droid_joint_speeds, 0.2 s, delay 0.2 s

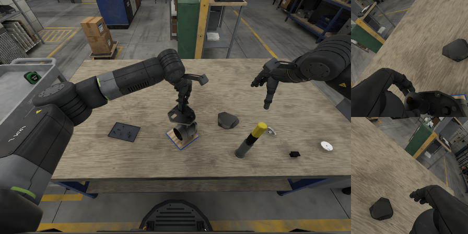R joints 73 69 -59 117 -116 79 -135, 470 -313 1059, 0 0 -100, 100 0 0, 96, tips 15 -12 123, 21 106 124, 4 106 125, -13 107 122, -28 104 102. L joints 80 15 -78 85 56 -75 44, 530 -36 975, -9 6 -99, -89 43 11, 32, tips 16 -22 124, 24 -69 126, 7 -70 125, -10 -43 56, -22 -42 51. Torso joints 325. Base. Head 0 50. Camera 80 -2 1411, 63 0 -78, 0 -100 0

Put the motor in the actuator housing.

[0.00, 0.00, 0.00, 0.00, 0.00, 0.00, 0.00, 0.00, 0.000, 0.000, 0.000, 0.000, 0.000, 0.000, 0.000, 0.000, 0.000, 0.000, 0.000, 0.000, 0.000, 0.000, 0.000, -0.02, -0.01, -0.01, -0.03, -0.01, 0.02, -0.01, 0.83, -0.005, 0.016, 0.005, 0.000, -0.010, 0.005, 0.002, -0.010, 0.001, 0.000, 0.000, 0.000, 0.000, 0.000, 0.000, 0.000, 0.000, 0.000, 0.00, 0.00, 0.00]
